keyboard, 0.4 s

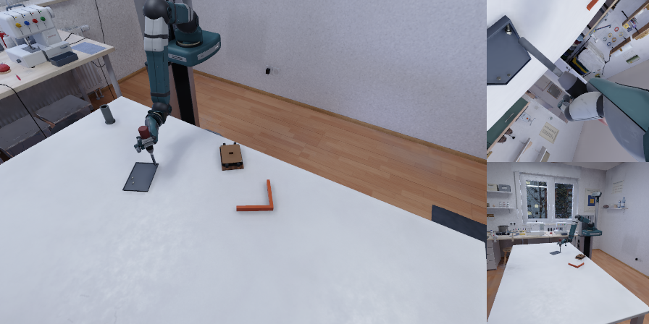R -393 631 696, -70 1 -71, 71 -7 -70, 0, tips 35 65 102, 21 40 65, 6 40 64. Base. Camera 780, 1 71 70, 100 -2 0

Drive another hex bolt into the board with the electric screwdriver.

> a10 f16 s4 e1 index -1 0 -1
